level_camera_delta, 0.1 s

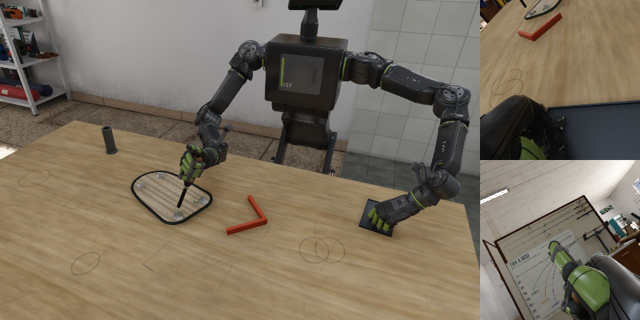R -108 511 729, 25 5 -97, -85 -46 -24, 0, tips 66 95 80, 21 33 68, 6 29 60, -11 27 60, -29 44 74. L 438 726 761, -1 99 15, 100 0 3, 3, tips 17 -34 107, 18 -60 108, 6 -43 75, -10 -40 66, -21 -39 60. Base. Camera 728, 0 54 84, 100 0 0

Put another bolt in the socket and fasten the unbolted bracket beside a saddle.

R500500500501500500500t498500501i500501496m500503498r500503496l500500498 L500504499500500500499t500500500i499501500m500500500r500499499l500500500 B500500500
